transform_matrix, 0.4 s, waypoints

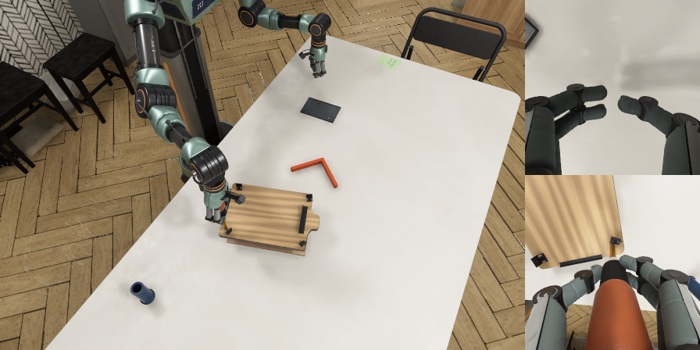R 522 -583 199, -1 -2 -100, 19 -98 2, 18, tips 0 -18 145, 12 16 146, -12 18 146. L 423 253 45, 0 1 -100, -76 66 1, 11, tips 0 14 130, 12 -14 131, -12 -14 131. Base. Camera 905 -901 1088, -32 45 -83, 86 52 -5
right matrix: 0.982 0.191 -0.011 0.522 0.190 -0.981 -0.024 -0.583 -0.016 0.021 -1.000 0.199; gripper: 0.018; thumb: 0.000 -0.018 0.145; index: 0.012 0.016 0.146; middle: -0.012 0.018 0.146
left matrix: -0.656 -0.755 -0.002 0.423 -0.755 0.656 0.006 0.253 -0.003 0.005 -1.000 0.045; gripper: 0.011; thumb: 0.000 0.014 0.130; index: 0.012 -0.014 0.131; middle: -0.012 -0.014 0.131
base: 0.000 0.000 0.000

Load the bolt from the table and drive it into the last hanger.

right matrix: 0.572 0.820 0.009 0.519 0.820 -0.572 -0.024 -0.583 -0.014 0.021 -1.000 0.199; gripper: 0.004; thumb: 0.000 0.012 0.129; index: 0.012 -0.007 0.135; middle: -0.012 -0.010 0.132
left matrix: -0.656 -0.755 -0.003 0.423 -0.755 0.656 0.007 0.253 -0.003 0.006 -1.000 0.045; middle: -0.012 -0.013 0.131
